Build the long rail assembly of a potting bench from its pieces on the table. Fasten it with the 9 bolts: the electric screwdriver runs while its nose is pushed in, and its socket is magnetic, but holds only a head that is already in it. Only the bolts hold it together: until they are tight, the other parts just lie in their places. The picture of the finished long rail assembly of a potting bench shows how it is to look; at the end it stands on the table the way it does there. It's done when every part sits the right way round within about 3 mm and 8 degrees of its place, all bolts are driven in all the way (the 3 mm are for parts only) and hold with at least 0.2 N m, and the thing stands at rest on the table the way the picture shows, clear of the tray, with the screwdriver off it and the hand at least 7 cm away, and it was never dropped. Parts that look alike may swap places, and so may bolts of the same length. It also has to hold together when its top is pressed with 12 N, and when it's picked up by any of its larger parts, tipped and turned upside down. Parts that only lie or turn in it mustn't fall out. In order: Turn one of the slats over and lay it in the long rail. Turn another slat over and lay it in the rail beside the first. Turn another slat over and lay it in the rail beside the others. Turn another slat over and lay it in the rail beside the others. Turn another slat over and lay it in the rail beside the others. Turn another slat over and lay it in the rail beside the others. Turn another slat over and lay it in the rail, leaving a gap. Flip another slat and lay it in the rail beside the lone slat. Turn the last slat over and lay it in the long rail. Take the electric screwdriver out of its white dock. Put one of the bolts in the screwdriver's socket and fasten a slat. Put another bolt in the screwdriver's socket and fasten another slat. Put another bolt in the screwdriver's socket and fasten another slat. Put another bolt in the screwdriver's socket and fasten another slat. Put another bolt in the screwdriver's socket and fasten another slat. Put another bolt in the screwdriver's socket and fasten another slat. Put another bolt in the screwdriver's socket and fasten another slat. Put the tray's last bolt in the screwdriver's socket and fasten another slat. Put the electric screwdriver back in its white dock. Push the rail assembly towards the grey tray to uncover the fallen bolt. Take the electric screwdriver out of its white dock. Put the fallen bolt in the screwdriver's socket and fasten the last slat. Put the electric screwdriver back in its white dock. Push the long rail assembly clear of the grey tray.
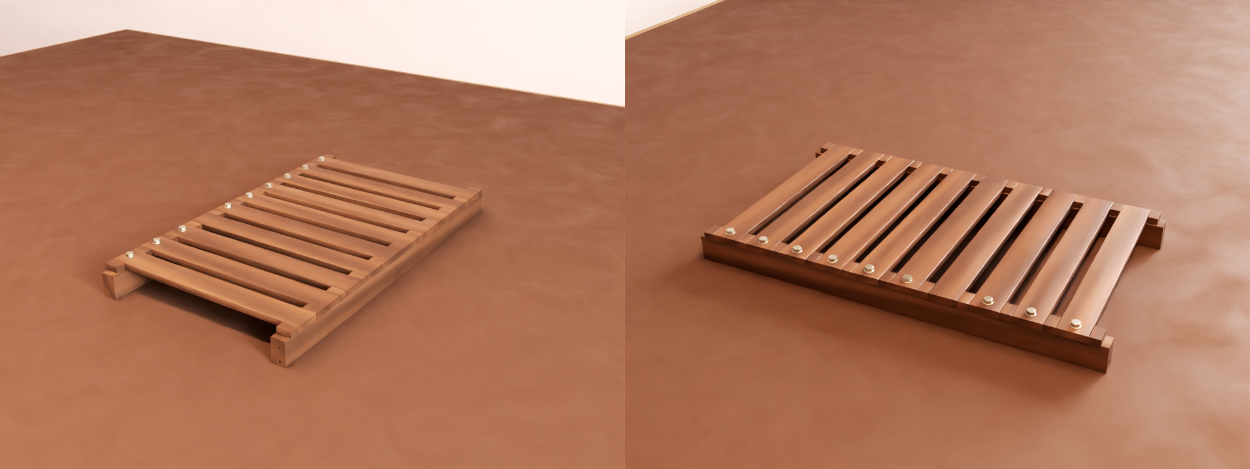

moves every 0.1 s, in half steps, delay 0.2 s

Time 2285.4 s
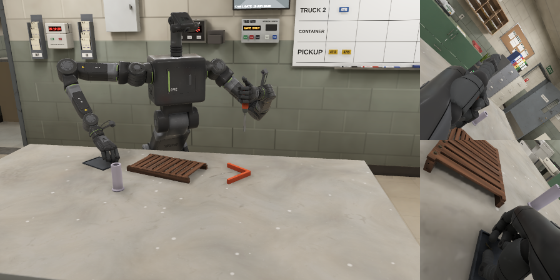C518 R380655638513598484572479434005t518532607i518562608m506543575r490540566l479539559e325556696 L519575649401489492490518598000t568406580i522462569m505468559r489470559l472460571e566619747

Ri500499500
Rt499504500i500495500
hold
Ri501495500
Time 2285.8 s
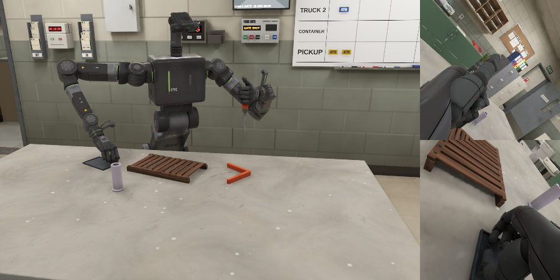C518 R380656638513598484572479434004t518533606i518561608m506543575r490540566l479539559e325556696 L519575649401489492490518598000t568406580i522462569m505468559r489470559l472460571e566619747

Rt500502500i501494499
hold
Rt500502500i500496499
R502500500t500498500i500499500
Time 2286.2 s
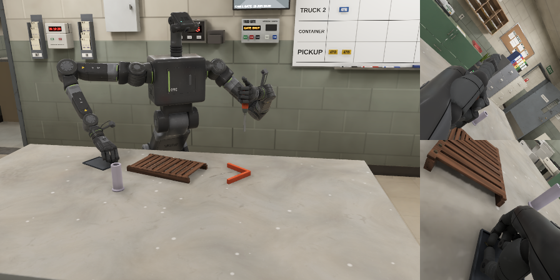C518 R380656638513598484572479434000t517537606i519554608m506543575r490540566l479539559e325556696 L519575649401489492490518598000t568406580i522462569m505468559r489470559l472460571e566619747

Rt501502498i501497498m500500498r500500498l500500499
Rt501503498i501495498m500500497r500500497l501500497
Rm500500497
R502500500m500500497r500500497l501501497
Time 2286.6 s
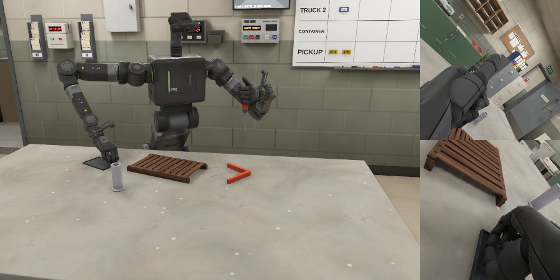C518 R380656638513598484572479434000t518538605i520552607m506543573r490540565l478539559e325557696 L519575649401489492490518598000t568406580i522462569m505468559r489470559l472460571e566619747

Rt500504499m500500497r500500497
Rm500500497l500500498
Rm500500497r500500497l500500498
Rm500500497l500500498
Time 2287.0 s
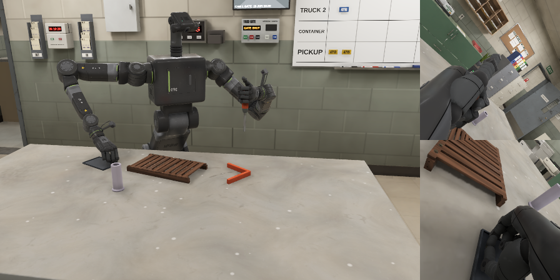C518 R380656638513598484572479434000t518538605i519551607m506543569r491540561l479540555e325557696 L519575649401489492490518598000t568406580i522462569m505468559r489470559l472460571e566619747

Rm500500497r500501497l500501498
Rm500500497l500501498
hold
Rm500501498r499501499l500501499
hold
Rm500501499r499501499
Rm500501499r500501499
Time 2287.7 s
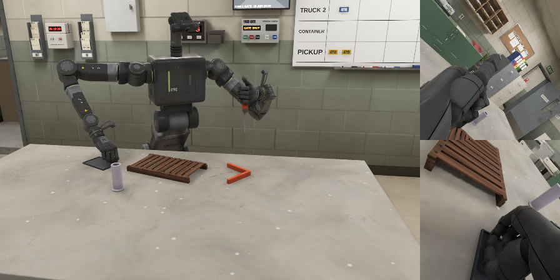C518 R380656638513598484572479434000t517538605i519551608m506545563r490542556l478542551e325557696 L519575649401489492490518598000t568406580i522462569m505468559r489470559l472460571e566619747

Rr500502499
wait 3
R500498500
R500496500
R502494500i501496497
R502486500
R502480500
